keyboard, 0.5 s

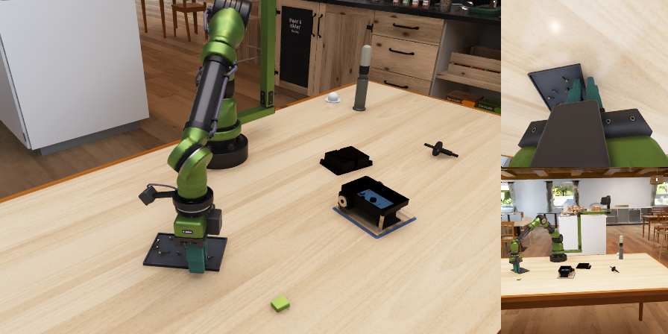R -98 533 608, 0 100 0, -12 0 -99, 13. Camera 553, 0 48 88, 100 0 0

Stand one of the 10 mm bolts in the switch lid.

> d11 r28 w14 k2 q4 j7 z6
